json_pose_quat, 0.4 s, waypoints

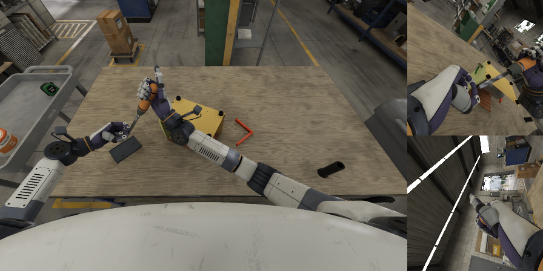R 497 207 429, -7 67 74, 99 15 -4, 0, tips 67 94 79, 21 37 73, 5 32 67, -11 29 65, -28 41 73. L 446 293 218, 5 -97 -25, -99 -9 13, 0, tips 17 -41 105, 19 -54 107, 6 -45 63, -10 -43 56, -22 -42 51. Base. Head 0 58. Camera 119 0 718, 53 0 -85, 0 -100 0
{"right": {"position": [0.497, 0.207, 0.429], "rotation": [0.711, -0.248, -0.262, -0.603], "gripper": 0.000, "thumb": [0.067, 0.094, 0.079], "index": [0.021, 0.037, 0.073], "middle": [0.005, 0.032, 0.067], "ring": [-0.011, 0.029, 0.065], "little": [-0.028, 0.041, 0.073]}, "left": {"position": [0.446, 0.293, 0.218], "rotation": [0.452, 0.609, -0.503, 0.414], "gripper": 0.000, "thumb": [0.017, -0.041, 0.105], "index": [0.019, -0.054, 0.107], "middle": [0.006, -0.045, 0.063], "ring": [-0.010, -0.043, 0.056], "little": [-0.022, -0.042, 0.051]}, "base": [0.000, 0.000, 0.000], "head": [-0.001, 1.011]}

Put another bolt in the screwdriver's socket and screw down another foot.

{"right": {"position": [0.496, 0.208, 0.430], "rotation": [0.710, -0.252, -0.265, -0.601], "thumb": [0.064, 0.096, 0.080], "index": [0.022, 0.037, 0.069], "middle": [0.005, 0.036, 0.061], "ring": [-0.011, 0.033, 0.061], "little": [-0.028, 0.042, 0.071]}, "left": {"position": [0.448, 0.289, 0.220], "rotation": [0.458, 0.607, -0.504, 0.411], "thumb": [0.017, -0.044, 0.104], "index": [0.020, -0.050, 0.105]}}
